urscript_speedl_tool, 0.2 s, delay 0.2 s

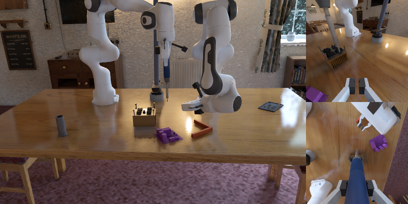R 58 248 1280, 0 100 0, -11 0 -99, 33. L 168 461 1246, -67 23 70, 73 6 68, 7. Camera 585, -1 34 94, 100 4 0

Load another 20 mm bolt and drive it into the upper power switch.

speedl(in_tool([-0.223, 0.054, 0.001, 0.00, 0.00, 0.00]), a=5) # right
rq_move(255) # right
speedl(in_tool([-0.061, 0.131, -0.185, -0.05, -0.39, 0.26]), a=5) # left
rq_move(229) # left
